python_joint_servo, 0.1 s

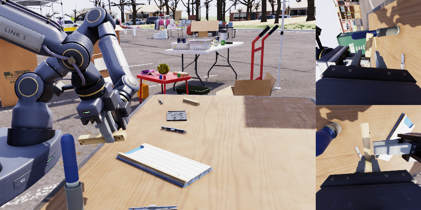R joints -20 21 -6 103 -3 47 14, 467 -94 960, 16 29 -94, -3 96 29, 16. L joints 12 41 27 111 62 40 -54, 434 -64 957, 2 -95 -30, 17 30 -94, 38. Torso joints 455. Base. Camera 748 -757 1231, -22 94 -27, 97 22 -4
right.servo_j([-0.344, 0.368, -0.113, 1.798, -0.058, 0.821, 0.247])
right.gripper.move(0.016)
left.servo_j([0.217, 0.722, 0.473, 1.930, 1.079, 0.690, -0.945])
left.gripper.move(0.038)
torso.move(0.455)
base.move(0.000, 0.000, 0.000)

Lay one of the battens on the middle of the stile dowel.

right.gripper.move(0.000)
left.servo_j([0.198, 0.752, 0.485, 1.922, 1.099, 0.656, -0.961])
